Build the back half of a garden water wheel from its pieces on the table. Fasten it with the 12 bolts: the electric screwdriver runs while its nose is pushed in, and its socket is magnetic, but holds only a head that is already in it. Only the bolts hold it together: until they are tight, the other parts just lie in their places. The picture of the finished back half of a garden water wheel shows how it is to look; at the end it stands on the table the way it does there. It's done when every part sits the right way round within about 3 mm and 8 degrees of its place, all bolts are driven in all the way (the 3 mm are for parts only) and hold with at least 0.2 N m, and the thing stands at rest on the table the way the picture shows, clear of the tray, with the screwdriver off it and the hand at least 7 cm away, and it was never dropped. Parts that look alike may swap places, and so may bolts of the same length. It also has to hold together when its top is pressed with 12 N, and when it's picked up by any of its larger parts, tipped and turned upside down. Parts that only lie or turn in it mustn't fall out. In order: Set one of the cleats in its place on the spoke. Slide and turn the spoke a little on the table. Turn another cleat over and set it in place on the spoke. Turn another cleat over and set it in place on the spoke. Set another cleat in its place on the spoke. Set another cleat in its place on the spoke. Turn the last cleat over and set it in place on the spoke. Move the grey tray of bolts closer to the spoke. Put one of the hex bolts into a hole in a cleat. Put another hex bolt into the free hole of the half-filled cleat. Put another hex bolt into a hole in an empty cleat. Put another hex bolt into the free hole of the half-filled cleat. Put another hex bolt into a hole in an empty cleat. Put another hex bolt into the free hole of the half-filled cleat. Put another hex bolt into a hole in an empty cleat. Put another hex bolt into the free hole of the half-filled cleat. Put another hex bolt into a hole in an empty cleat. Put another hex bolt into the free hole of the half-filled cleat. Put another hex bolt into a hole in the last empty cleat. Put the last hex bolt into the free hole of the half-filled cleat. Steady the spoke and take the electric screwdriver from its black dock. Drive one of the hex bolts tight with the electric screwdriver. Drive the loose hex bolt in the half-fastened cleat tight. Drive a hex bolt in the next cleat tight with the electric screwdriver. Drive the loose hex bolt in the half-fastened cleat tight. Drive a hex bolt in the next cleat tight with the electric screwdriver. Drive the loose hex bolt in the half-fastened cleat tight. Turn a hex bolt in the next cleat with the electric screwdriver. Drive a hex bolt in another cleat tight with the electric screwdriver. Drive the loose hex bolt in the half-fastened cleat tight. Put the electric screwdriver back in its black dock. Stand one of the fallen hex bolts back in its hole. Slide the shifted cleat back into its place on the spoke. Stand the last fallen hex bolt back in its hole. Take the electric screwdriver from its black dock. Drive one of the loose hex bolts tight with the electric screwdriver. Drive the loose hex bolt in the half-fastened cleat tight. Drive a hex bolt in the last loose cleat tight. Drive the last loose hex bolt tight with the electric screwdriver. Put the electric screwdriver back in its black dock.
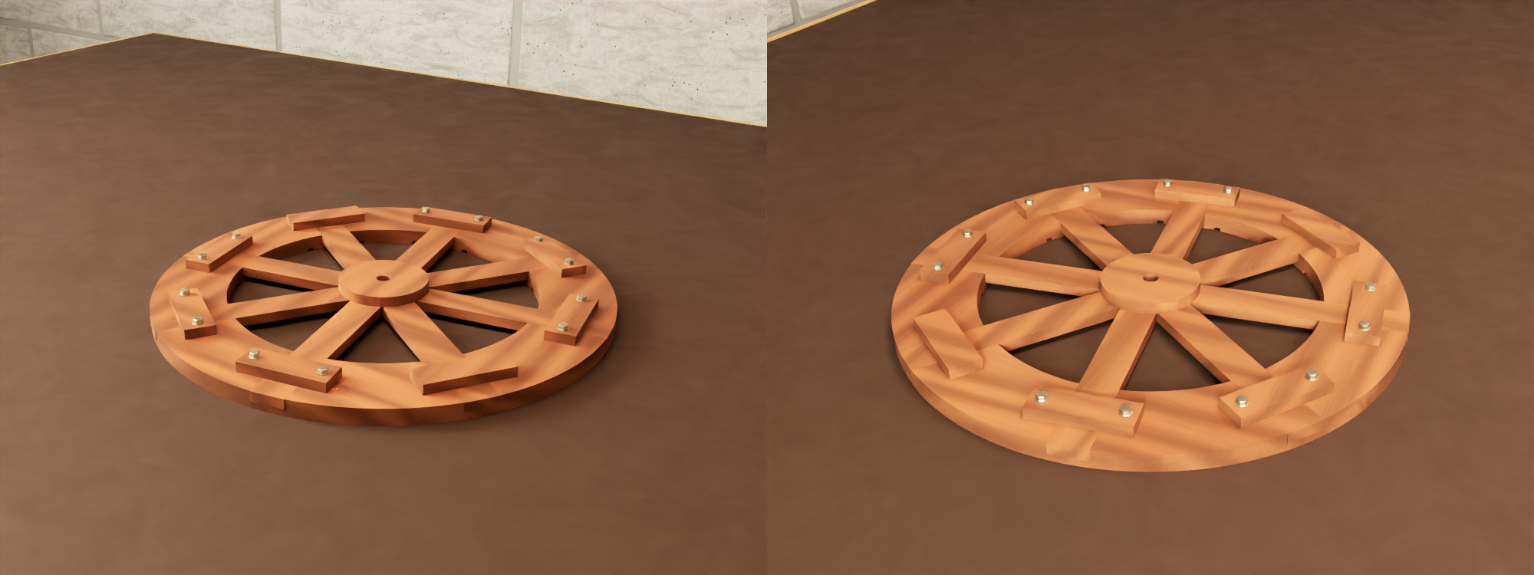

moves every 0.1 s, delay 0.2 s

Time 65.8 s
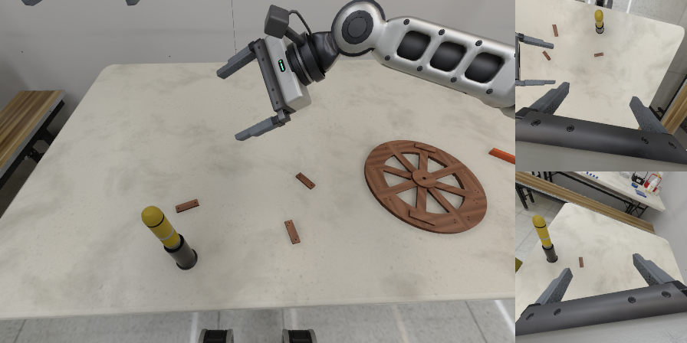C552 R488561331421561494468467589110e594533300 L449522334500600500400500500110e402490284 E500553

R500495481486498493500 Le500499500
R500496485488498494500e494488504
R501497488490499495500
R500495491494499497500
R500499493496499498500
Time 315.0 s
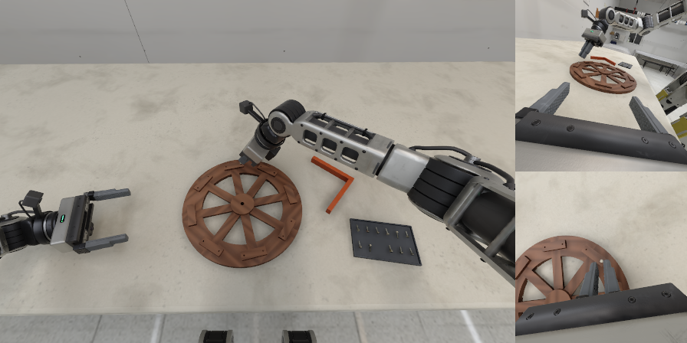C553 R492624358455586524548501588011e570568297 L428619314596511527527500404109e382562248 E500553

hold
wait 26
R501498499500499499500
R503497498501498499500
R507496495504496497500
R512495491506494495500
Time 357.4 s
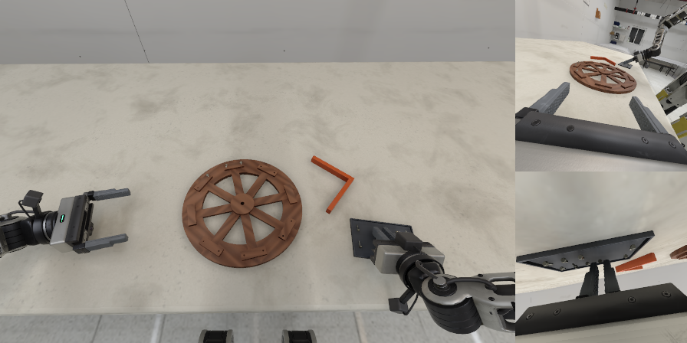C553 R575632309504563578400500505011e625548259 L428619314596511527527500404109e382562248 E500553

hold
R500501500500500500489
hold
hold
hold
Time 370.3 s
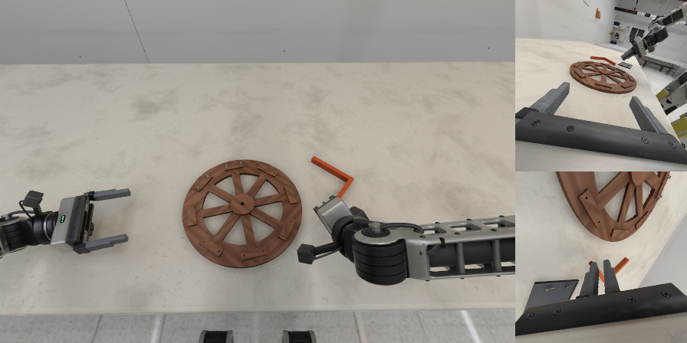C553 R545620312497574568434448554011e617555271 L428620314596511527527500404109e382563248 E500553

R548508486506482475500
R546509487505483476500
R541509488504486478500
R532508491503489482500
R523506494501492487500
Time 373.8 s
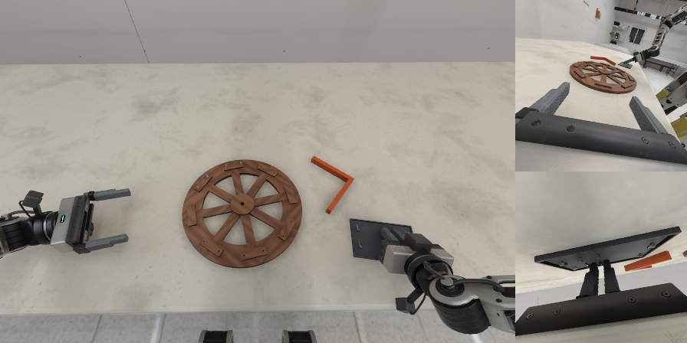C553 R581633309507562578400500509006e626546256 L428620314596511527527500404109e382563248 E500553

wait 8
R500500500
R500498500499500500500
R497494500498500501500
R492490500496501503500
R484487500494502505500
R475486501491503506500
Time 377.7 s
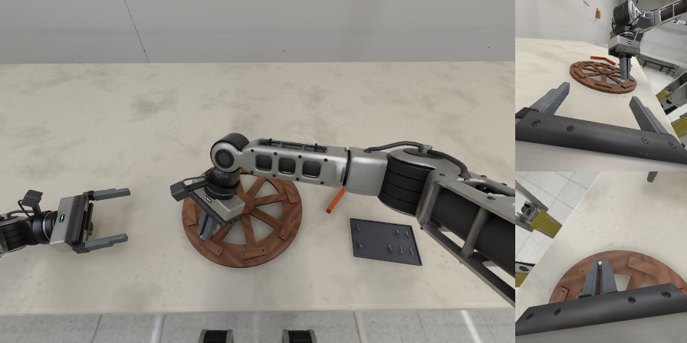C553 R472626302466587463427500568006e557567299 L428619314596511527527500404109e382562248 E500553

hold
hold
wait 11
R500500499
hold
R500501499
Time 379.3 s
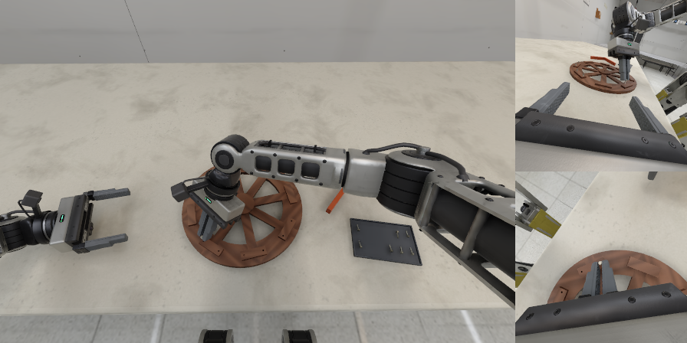C553 R471626302466587463427501568006e557567299 L428619314596511527527500404109e382562248 E500553

R500502500
R500503500500499500500
hold
R500502499
R500502500
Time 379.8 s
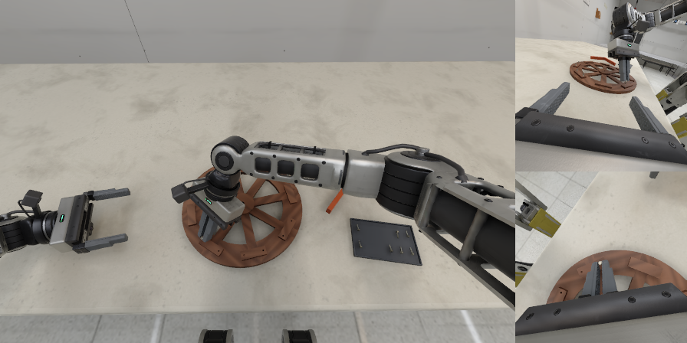C553 R471627302467587463426501568006e557567299 L428619314596511527527500404109e382562248 E500553

R500501501500499500500
R500501500
R500501500500499500500
R500501499500498500500
R499501499500497500500
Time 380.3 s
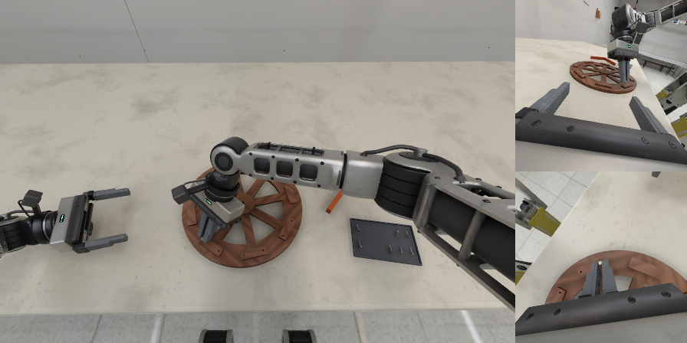C553 R471628302467587462425501566006e556568299 L428619314596511527527500404109e382562248 E500553

R499501500500497500500
R500500501500497500500
R500500501500497500500
R500501500500497500500
R500500500500497500500
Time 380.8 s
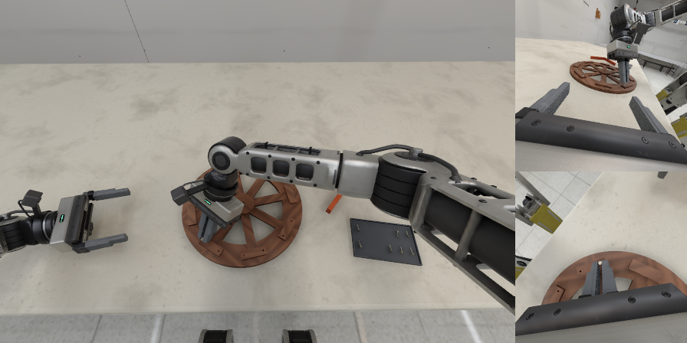C553 R471628302469587461422501562006e554567299 L428619314596511527527500404109e382562248 E500553

R500500500500497500500
R500500500500496500500
R500500500500497500500
R499500500500497500500
R499501500500497500500
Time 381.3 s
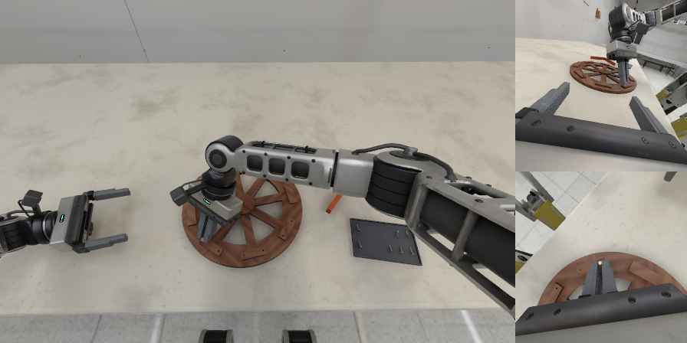C553 R471628302472587459418501557006e553567299 L428619314596511527527500404109e382562248 E500553

hold
R501502500
hold
hold
hold
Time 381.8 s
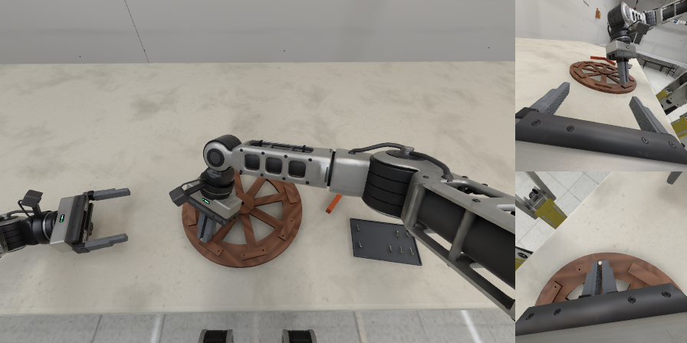C553 R471628302473586458417500555006e552567299 L428619314596511527527500404109e382562248 E500553

hold
hold
hold
R501501500
R500499500
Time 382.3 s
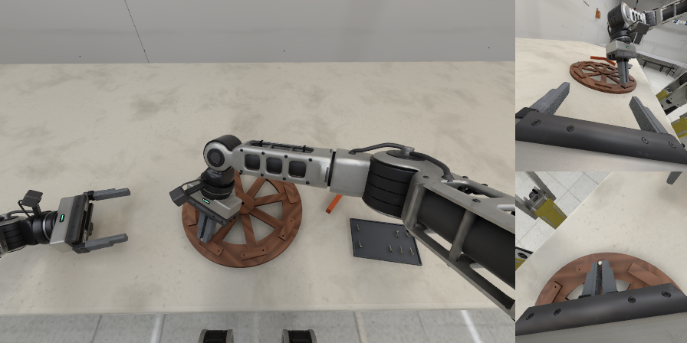C553 R471628302472586458417500555006e552567299 L428619314596511527527500404109e382562248 E500553

R499498499
R499497499
R500497500
hold
hold
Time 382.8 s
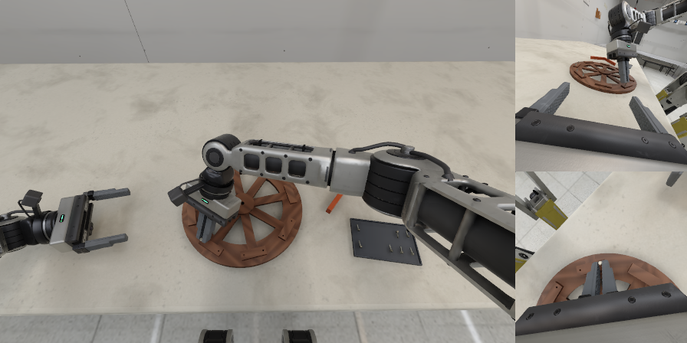C553 R471627302473587458417501555006e552566299 L428619314596511527527500404109e382562248 E500553

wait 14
R500501501
R500502501
R500502500500501500500
R501501500500502500500
R501501500500503500500
R500501500500503500500
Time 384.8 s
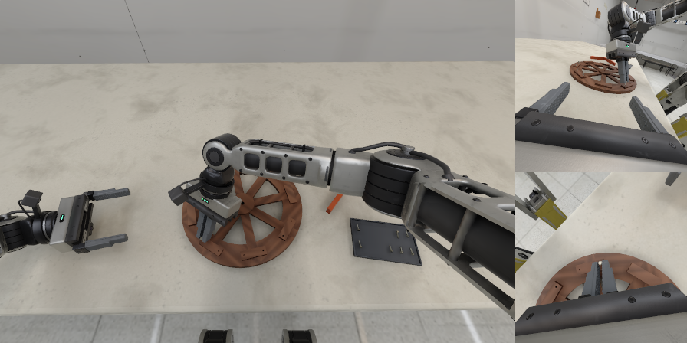C553 R471628302472587458417501556006e552567299 L428619314596511527527500404109e382562248 E500553

R500500500500503500500
R500500500500503500500
R500501501500503500500
R500501501500503500500
R501501500500503500500e504498501
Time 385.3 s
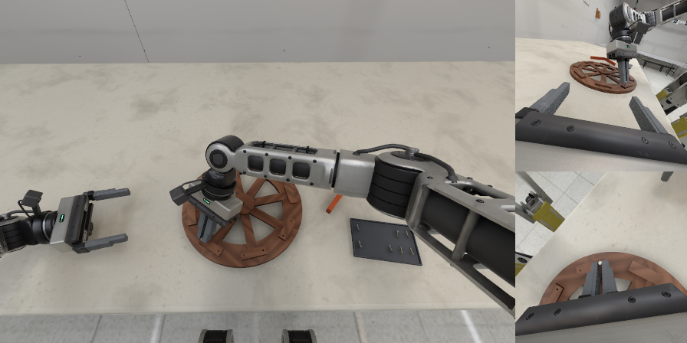C553 R471628302470587460421501561006e554567299 L428619314596511527527500404109e382562248 E500553

R501501499500503500500
R500500500500503500500
R500501499500504500500
R500501499500503500500
R500500500500503500500
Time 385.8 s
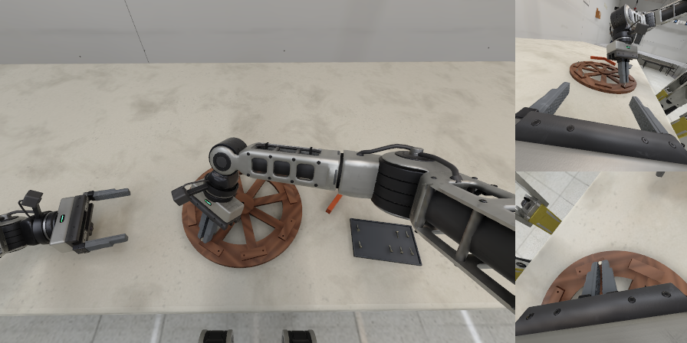C553 R471629302467587462425501566006e556567299 L428619314596511527527500404109e382562248 E500553

R500500500
R500501500
hold
hold
R500500500500501500500
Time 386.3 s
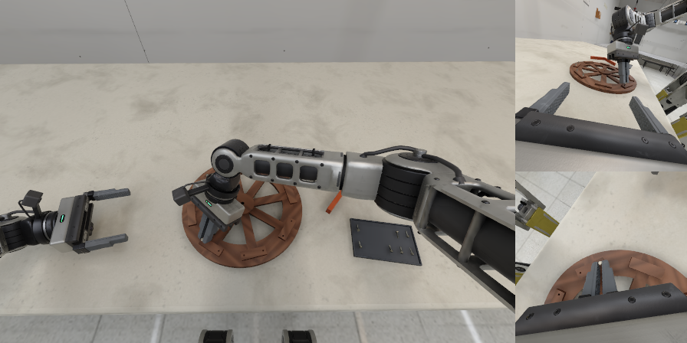C553 R471629302466587463427501568006e556568298 L428619314596511527527500404109e382562248 E500553

hold
hold
hold
hold
hold
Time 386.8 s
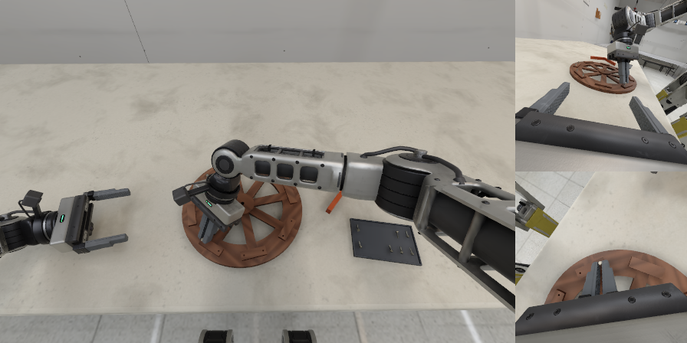C553 R471629302466587463427501569006e557568298 L428619314596511527527500404109e382562248 E500553

R500500500500500500515
R500500500500500500505
hold
hold
hold
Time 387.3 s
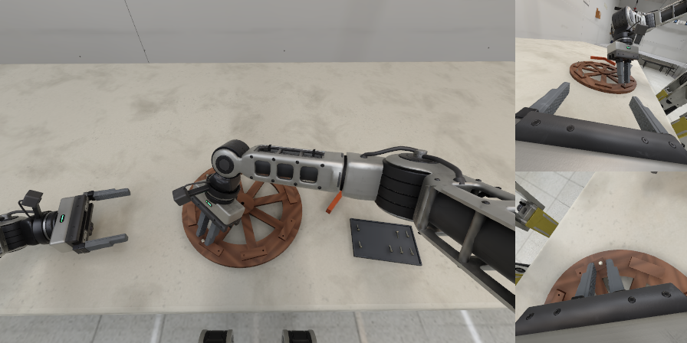C553 R471629302466587463427501569011e557568298 L428619314596511527527500404109e382562248 E500553

R501499500
R501496501
R501493502
R501491501
R501489501
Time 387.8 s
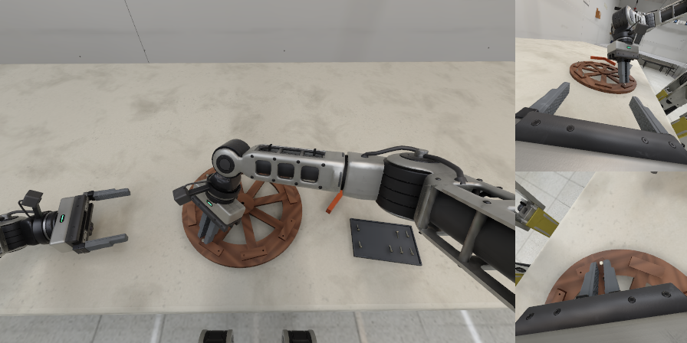C553 R472627302466587463427501569011e557567299 L428619314596511527527500404109e382562248 E500553

R501489501
R501492500
R501496500
hold
hold
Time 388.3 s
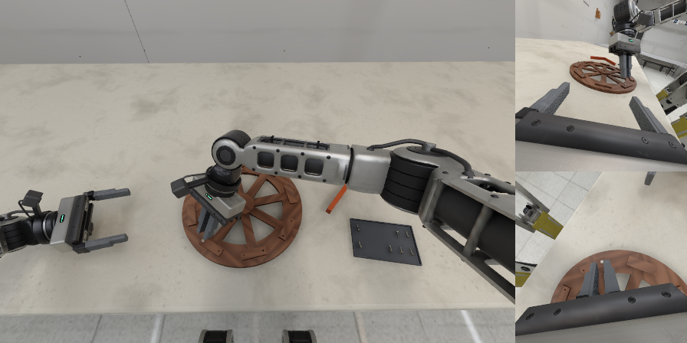C553 R472623302466587463427501569011e559566300 L428619314596511527527500404109e382562248 E500553

hold
hold
hold
hold
hold
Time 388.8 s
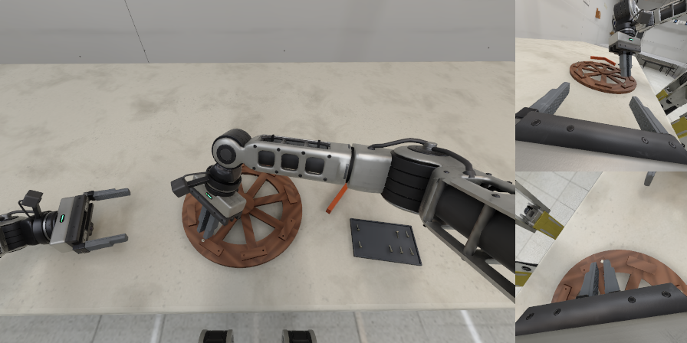C553 R472623303466587463427501569011e559566300 L428619314596511527527500404109e382562248 E500553

hold
hold
hold
hold
hold
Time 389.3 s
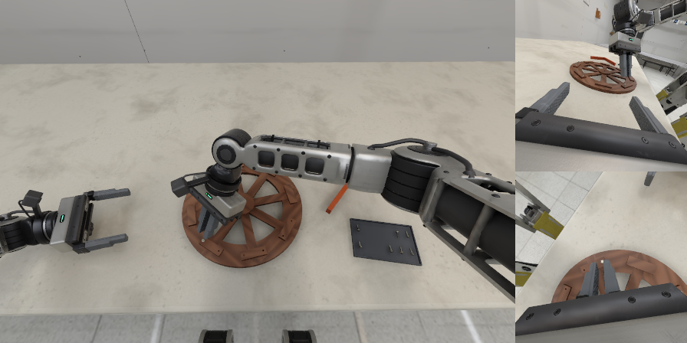C553 R472623302466587463427501569011e559566300 L428619314596511527527500404109e382562248 E500553

R501498500
R504497499502499500500
R512497498505498499500
R520498498508498498500
R529497498511497498500
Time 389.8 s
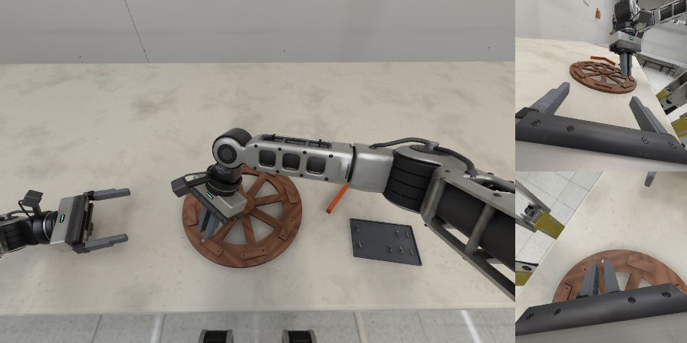C553 R475622302467588466426499568011e561565300 L428619314596511527527500404109e382562248 E500553

R537497497514495497500
R545499495517494496500e540486498
R550501495518494495500
R552502495518494494500
R551502495519493494500
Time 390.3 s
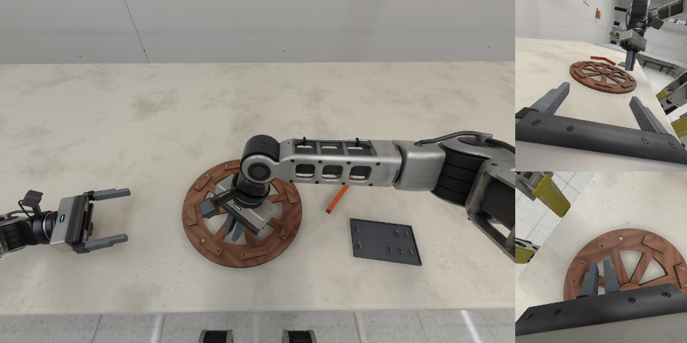C553 R496621300475596490420485559011e581559299 L428619314596511527527500404109e382562248 E500553

R550501496519493493500
R550501498518493493500
R551502499518493492500
R552503500518494491500
R550503503518494491500
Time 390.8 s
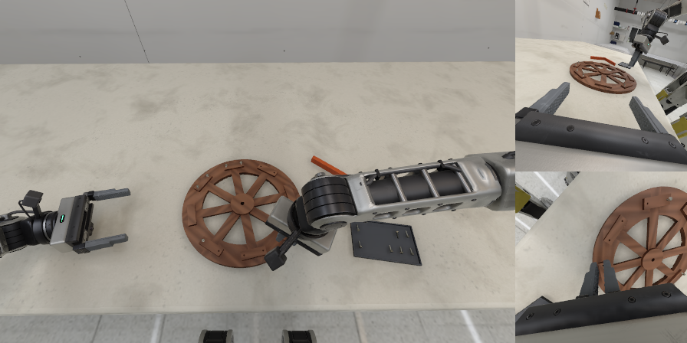C553 R525622298487596523411478541011e603554289 L428619314596511527527500404109e382562248 E500553

R549502505518494491500
R550503504517494490500
R551503501517494490500
R551502496518495490500
R548501491517495490500
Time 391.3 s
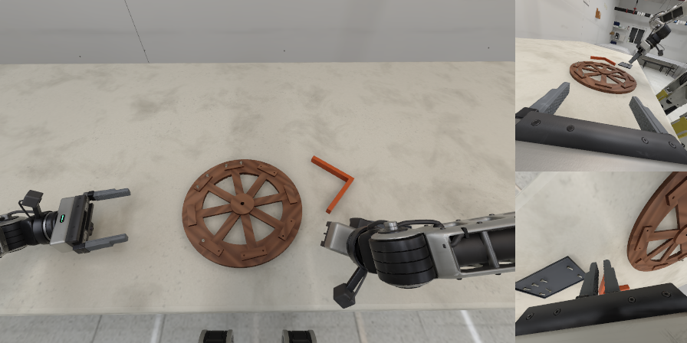C553 R553624300499585553404484523011e620548270 L428619314596511527527500404109e382562248 E500553

R544501487516496489500
R539503484514496490500e512494464
R530504485512497492500
R520504489509498494500
R511504494505499497500
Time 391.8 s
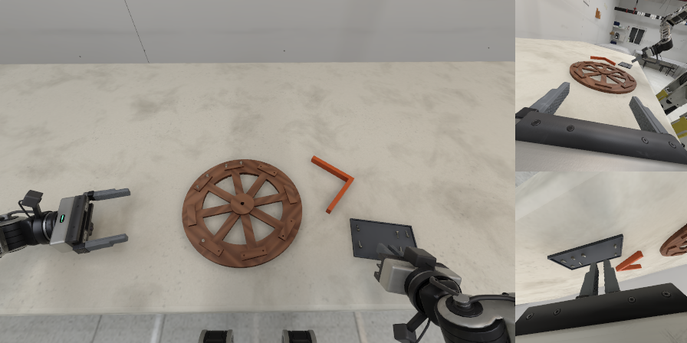C553 R576625292508567574401497513011e629544250 L428619314596511527527500404109e382562248 E500553

R505503497502499498500
hold
R500501500
hold
hold
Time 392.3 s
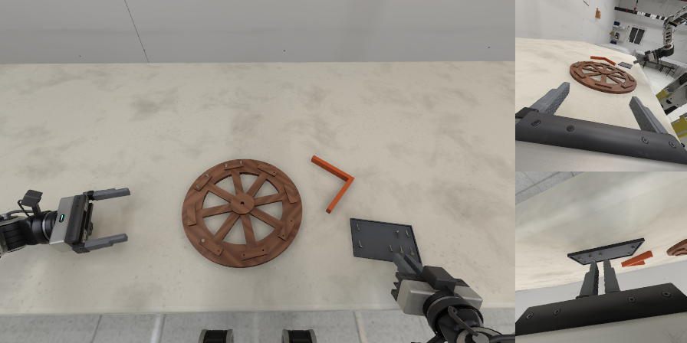C553 R579626291509563577401500511011e629544249 L428619314596511527527500404109e382562248 E500553

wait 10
R501502503
R501505506
R501507509
R501508511
R501508511
R501508509500499500500
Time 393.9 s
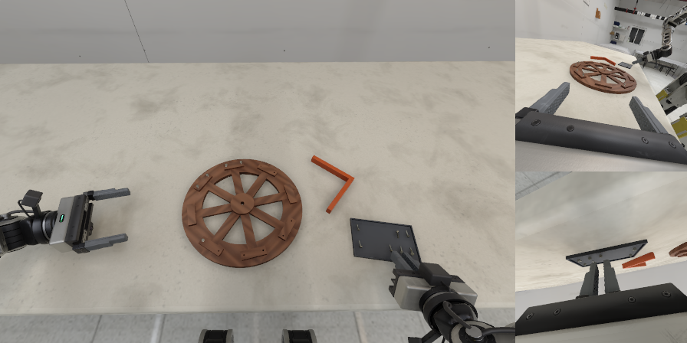C553 R579628294509563577401500511011e628546251 L428619314596511527527500404109e382562248 E500553

R501506507
R501505505
R501503503
R500502502
hold
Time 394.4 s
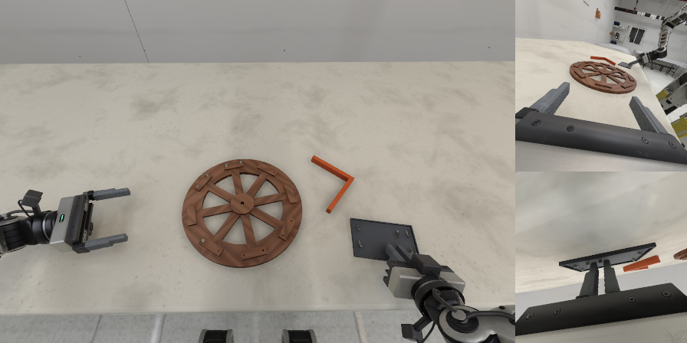C553 R580632298508563577401500510011e627547253 L428619314596511527527500404109e382562248 E500553

hold
R500500500500500500489
hold
hold
hold
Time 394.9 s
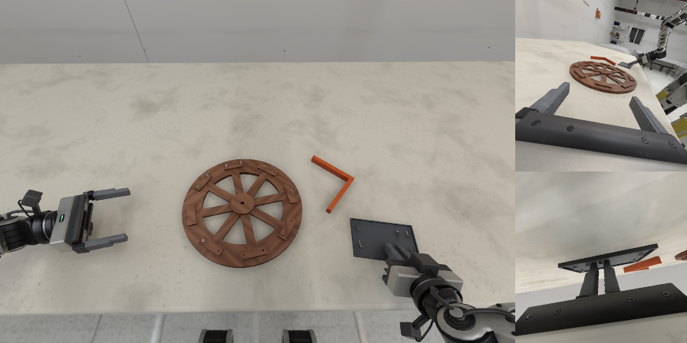C553 R580632298508563577401500510006e627547253 L428619314596511527527500404109e382562248 E500553

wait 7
R500499500
R500497500
R497494500499500501500
R492492500496501502500
R485489501493501503500
R476487501489502505500
